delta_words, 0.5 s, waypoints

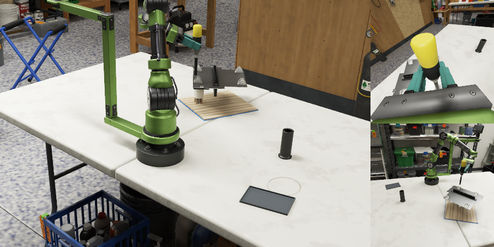R 63 571 1936, 91 41 -1, -1 -1 -100, 35. Camera 1618, 1 43 90, 100 -3 0

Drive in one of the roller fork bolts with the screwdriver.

R down 16 away 2 tipaway 0 close 10
